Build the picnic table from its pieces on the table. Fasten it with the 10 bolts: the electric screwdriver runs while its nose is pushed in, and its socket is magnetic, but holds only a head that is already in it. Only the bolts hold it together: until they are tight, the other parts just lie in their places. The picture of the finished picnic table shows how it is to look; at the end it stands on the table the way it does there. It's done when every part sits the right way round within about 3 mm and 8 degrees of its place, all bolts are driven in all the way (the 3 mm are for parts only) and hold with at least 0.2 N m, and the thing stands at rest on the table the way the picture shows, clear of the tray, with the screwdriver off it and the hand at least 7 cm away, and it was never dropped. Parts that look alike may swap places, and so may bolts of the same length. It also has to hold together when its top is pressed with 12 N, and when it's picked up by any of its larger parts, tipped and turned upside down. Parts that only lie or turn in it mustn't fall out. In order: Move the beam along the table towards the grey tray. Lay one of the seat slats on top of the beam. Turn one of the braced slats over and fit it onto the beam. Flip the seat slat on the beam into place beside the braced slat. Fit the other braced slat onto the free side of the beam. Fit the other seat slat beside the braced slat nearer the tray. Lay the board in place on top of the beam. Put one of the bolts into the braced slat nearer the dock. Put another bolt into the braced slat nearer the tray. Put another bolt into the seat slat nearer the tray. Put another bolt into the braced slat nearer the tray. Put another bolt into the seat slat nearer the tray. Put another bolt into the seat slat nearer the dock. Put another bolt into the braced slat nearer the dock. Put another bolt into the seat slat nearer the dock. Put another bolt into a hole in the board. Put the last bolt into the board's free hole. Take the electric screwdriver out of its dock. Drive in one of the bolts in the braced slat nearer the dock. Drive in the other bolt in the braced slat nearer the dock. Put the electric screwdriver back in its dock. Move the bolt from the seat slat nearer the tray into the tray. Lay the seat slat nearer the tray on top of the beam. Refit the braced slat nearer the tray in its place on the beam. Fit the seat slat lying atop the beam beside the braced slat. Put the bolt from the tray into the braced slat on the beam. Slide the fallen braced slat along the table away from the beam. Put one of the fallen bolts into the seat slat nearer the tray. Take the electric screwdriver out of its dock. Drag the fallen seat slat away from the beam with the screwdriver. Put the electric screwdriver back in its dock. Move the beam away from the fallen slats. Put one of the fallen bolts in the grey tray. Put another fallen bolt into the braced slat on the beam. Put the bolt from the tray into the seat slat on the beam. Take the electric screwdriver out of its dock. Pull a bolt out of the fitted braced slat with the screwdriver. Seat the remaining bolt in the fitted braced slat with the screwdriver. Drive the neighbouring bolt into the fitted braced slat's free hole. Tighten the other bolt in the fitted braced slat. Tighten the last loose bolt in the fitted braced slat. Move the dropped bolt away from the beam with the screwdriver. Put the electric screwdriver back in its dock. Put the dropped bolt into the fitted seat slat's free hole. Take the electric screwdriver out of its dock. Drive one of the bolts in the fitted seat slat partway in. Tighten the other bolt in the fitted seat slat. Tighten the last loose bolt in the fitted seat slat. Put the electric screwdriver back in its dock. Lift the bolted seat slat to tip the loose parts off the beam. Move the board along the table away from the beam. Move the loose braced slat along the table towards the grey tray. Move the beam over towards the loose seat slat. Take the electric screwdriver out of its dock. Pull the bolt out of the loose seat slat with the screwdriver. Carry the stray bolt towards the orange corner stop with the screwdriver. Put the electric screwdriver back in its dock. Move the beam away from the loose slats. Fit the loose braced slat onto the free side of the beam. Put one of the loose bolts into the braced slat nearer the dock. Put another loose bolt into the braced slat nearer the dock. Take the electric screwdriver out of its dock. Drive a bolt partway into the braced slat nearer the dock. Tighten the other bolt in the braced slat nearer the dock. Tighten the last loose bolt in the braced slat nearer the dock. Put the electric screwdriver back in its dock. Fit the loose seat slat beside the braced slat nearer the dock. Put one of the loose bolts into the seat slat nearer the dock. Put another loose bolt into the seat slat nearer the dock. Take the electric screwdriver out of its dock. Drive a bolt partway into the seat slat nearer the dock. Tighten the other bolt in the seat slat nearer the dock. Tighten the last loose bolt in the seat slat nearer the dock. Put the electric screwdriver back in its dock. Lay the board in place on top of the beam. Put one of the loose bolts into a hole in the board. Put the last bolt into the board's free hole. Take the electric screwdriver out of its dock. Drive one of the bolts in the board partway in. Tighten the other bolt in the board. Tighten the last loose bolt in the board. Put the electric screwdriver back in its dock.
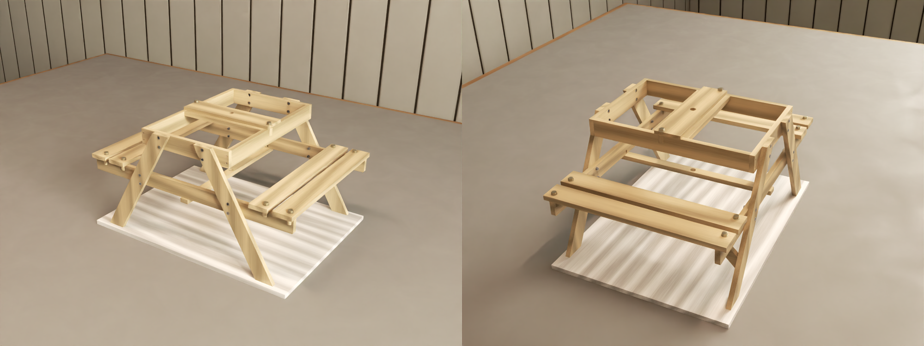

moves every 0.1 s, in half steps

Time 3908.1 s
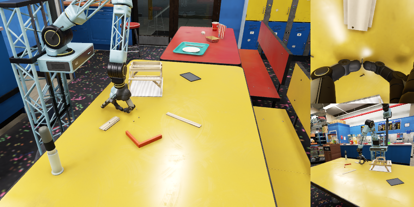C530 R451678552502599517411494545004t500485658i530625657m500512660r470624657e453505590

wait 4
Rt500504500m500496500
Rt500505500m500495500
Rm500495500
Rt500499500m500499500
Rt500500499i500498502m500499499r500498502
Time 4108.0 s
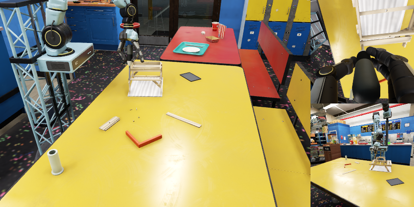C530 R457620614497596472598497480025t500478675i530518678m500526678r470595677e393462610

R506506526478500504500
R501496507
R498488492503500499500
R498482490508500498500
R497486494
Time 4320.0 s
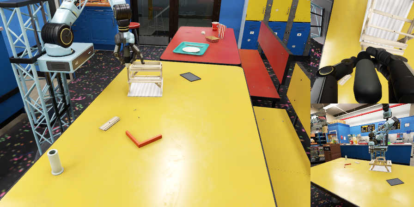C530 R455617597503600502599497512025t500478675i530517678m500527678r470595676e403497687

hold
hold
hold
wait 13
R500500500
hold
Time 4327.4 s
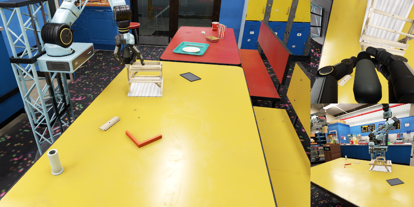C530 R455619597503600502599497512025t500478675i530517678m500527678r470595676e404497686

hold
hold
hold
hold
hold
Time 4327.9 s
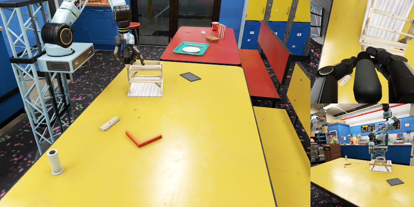C530 R455619597503600502599497512025t500478675i530517678m500527678r470595676e404497686

Ri500478491
hold
hold
R500502500
R500498500m500478492
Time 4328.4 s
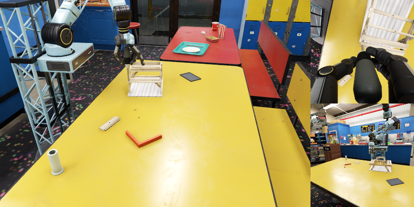C530 R455619597503600502599497512025t500478675i530517678m500527678r470595676e404497686

R500498500
hold
hold
hold
hold
hold
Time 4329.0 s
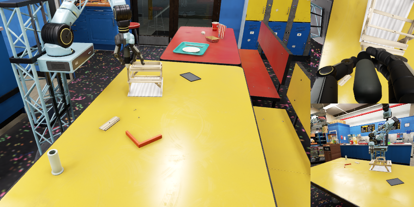C530 R455619597503600502599497512025t500478675i530517678m500527677r470595676e404497686

hold
hold
hold
hold
hold
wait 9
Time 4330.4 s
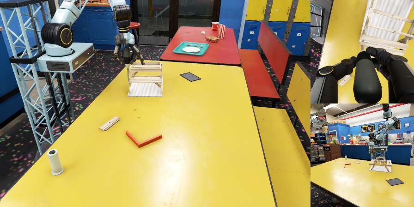C530 R455619597503600502599497512025t500478675i530517678m500527677r470595676e404497686

hold
hold
hold
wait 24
R501502494506500501500
R501504480515500501500
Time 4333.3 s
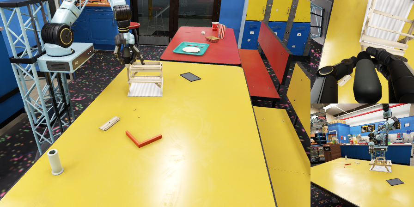C530 R455619597503600503599497512025t500478675i530517678m500527677r470595676e405497685

R503506470523500503500e566484431
R502506467528500503500e585506434
R505508469528500503500e593524441
R506508467526500503500e596534443
R505512466528500503500e598542439
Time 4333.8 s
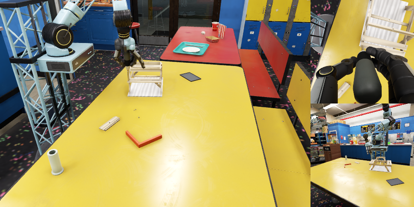C530 R456620590500597525599497512025t500478675i530517678m500527677r470595676e427498668

R504514468528500503500e598550435
R505508473521502502500e573540448
R501500489511500501500
R498490504500500500500
R497480510494500499500
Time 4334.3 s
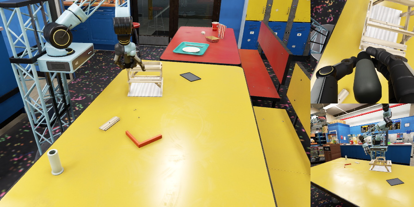C530 R457621585498591540599497511025t500478675i530517678m500527677r470595676e440505659

R500480509494500499500
R500488504496500500500
hold
hold
hold
Ri500478490
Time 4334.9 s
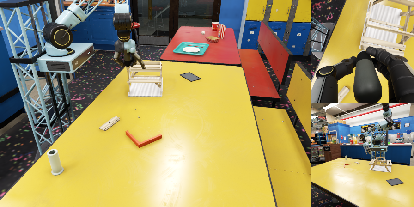C530 R456618586498593537599497511025t500478675i530517678m500527677r470595676e437504663

hold
hold
Rm500479493
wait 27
R504496500
R511490501497500501500
R525486504495500502500
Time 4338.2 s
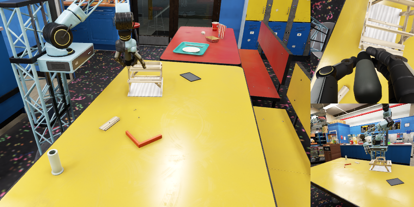C530 R458618586498593536599498511025t500478675i530517678m500527678r470595676e437505664

R543486509491498504500
R563488513486498504500
R582488517482498504500
R588486518480498503500
R590486519480498499500
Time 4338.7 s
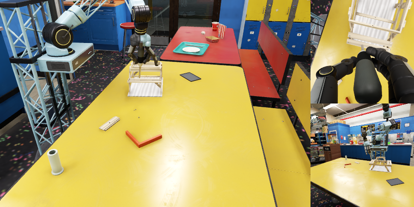C530 R478614590493597521599504513025t500478675i530517678m500527678r470595676e436512674

R588486518480500494500
R588486518481500492500e496542541
R584490518482500491500
R575498517485500490500
R557504512488500489500
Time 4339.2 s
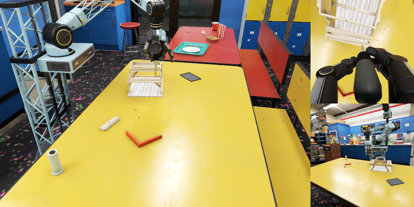C530 R500613595500600505599500513025t500478675i530517678m500527678r470595676e435523684

R539512507491500491500
R522514505
R509510500
R501504498
R498500499
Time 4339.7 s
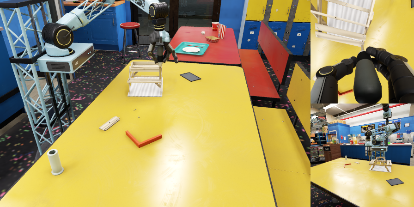C530 R505616595502600502599497513025t500478675i530517678m500527678r470595676e436527686

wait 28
Rm500478492
hold
hold
hold
hold
hold
hold
hold
hold
hold
hold
hold
hold
hold
hold
hold
hold
hold
hold
hold
hold
hold
hold
hold
hold
hold
hold
R499498506
R500500513
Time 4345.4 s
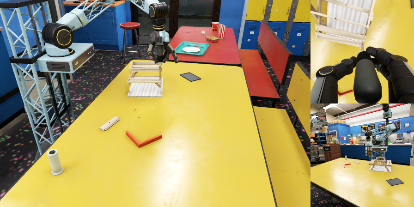C530 R505616596503600503599497513025t500478675i530517678m500527678r470595676e436527686

R499500511
hold
R500496500501500498500
R500496500
hold
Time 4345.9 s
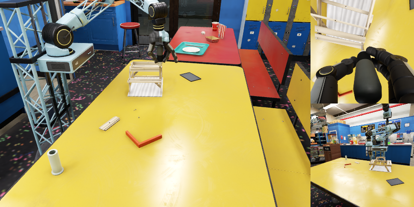C530 R504616597503600503599496513025t500478675i530517678m500527678r470595676e435527687

hold
hold
hold
hold
hold
R498498499
hold
R498498499
hold
hold
R500498500
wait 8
R500500500
hold
R500500500
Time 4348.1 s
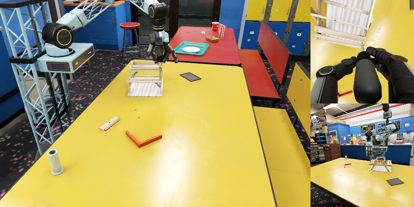C530 R504617597503600503599496513025t500478675i530517678m500527678r470595676e435527687

R499502497
R499502497
R500502500
hold
R498498499500514500500
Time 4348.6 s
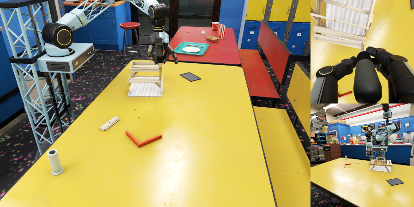C530 R504618597503600503599496513025t500478675i530517678m500527678r470595676e435527687

R496498498500528500500
R496498500500536500500
R495498502500536500500
R496498503500536500500
R496498503500536500500
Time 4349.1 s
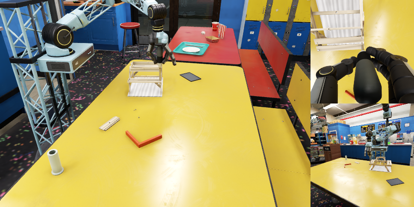C530 R504618597504600501598496482025t500478675i530517678m500527678r470595676e435531690

R496498503500536500500
R497498501500534500500
R500498500500510500500
R501498498500480500500
R502496496500464500500
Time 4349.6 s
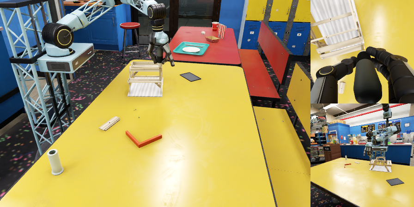C530 R503618598504600500594496465025t500478675i530517678m500527678r470595676e435533691

R502496496500462500500
R503498499500464500500
R503498499500464500500
R503496499500464500500e502488492
R503496499501464498500
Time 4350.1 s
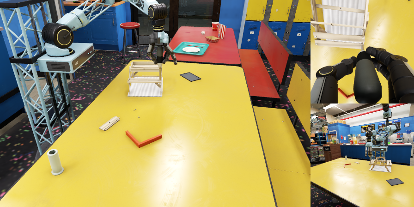C530 R504618597504600502600496500025t500478675i530517678m500527678r470595676e435529688

R503498499501462498500
R503498499500462500500
R503496499500464500500
R503496499500464500500
R501496498500464500500
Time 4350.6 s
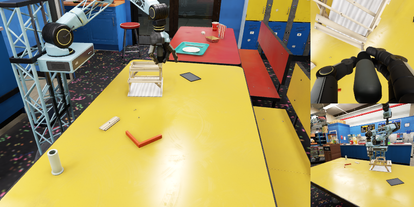C530 R505618597503600503593496538025t500478675i530517678m500527678r470595676e435524685

R503498499500464500500
R503498499500464500500
R502498501500468500500
R500498500500492500500
R500498500500520500500
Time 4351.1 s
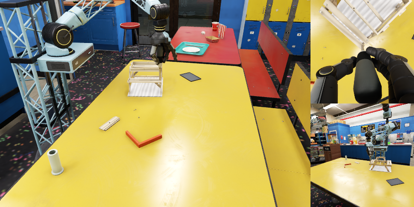C530 R505618597502600503580496560025t500478675i530517678m500527678r470595676e435521683

R498498499500536500500
R496496498502538501500
R496496500502536501500
R496498500500536500500
R496500500500536500500
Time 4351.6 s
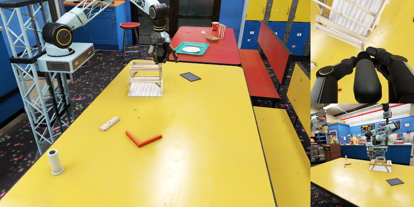C530 R505618597503600503595496530025t500478675i530517678m500527678r470595676e435525686

R496500500500534500500
R498498499500522500500
R500498500500508500500
R500498500
hold
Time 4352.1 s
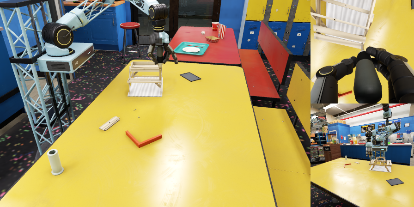C530 R504618597503600502599497514025t500478675i530517678m500527678r470595676e435527687

hold
hold
hold
hold
hold
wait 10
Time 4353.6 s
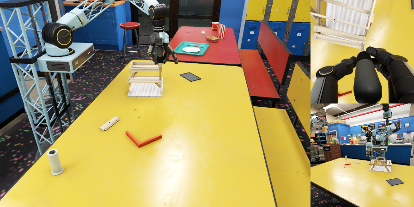C530 R504618597503600502599497514025t500478675i530517678m500527678r470595676e435527687

hold
hold
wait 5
R500494500
hold
hold
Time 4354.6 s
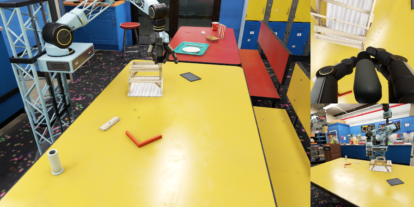C530 R504618597503600502599497514025t500478675i530517678m500527678r470595676e435527687

hold
hold
hold
hold
hold
R499496497
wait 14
R498500499
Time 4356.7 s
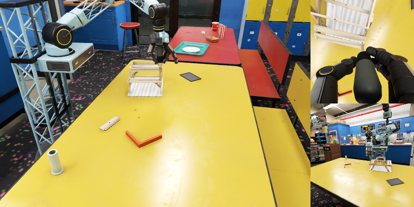C530 R504617597503600502599497514025t500478675i530517678m500527678r470595676e435527687

hold
R500500500
hold
hold
hold
hold
hold
hold
hold
hold
hold
hold
hold
hold
hold
hold
hold
hold
hold
hold
R500500500
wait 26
R498504499
R498506499e503510504
